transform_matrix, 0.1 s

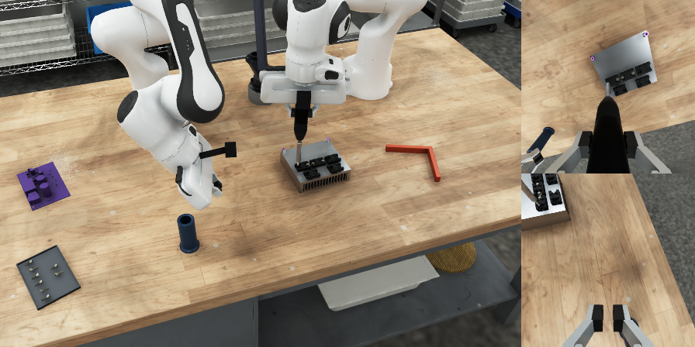R 517 -280 139, 18 56 -81, 97 -24 4, 10. L 413 -35 227, 0 0 -100, 34 94 0, 34. Camera 1307 -427 917, -70 22 -68, 30 95 0
right matrix: 0.173 0.969 0.177 0.517 0.795 -0.244 0.555 -0.280 0.581 0.045 -0.812 0.139; gripper: 0.010
left matrix: -0.939 0.344 -0.001 0.413 0.344 0.939 0.003 -0.035 0.002 0.002 -1.000 0.227; gripper: 0.034

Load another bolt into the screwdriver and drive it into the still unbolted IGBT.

right matrix: 0.160 0.978 0.133 0.518 0.881 -0.203 0.428 -0.332 0.446 0.049 -0.894 0.138; gripper: 0.013
left matrix: -0.939 0.344 0.001 0.414 0.344 0.939 0.001 -0.036 0.000 0.001 -1.000 0.224; gripper: 0.000
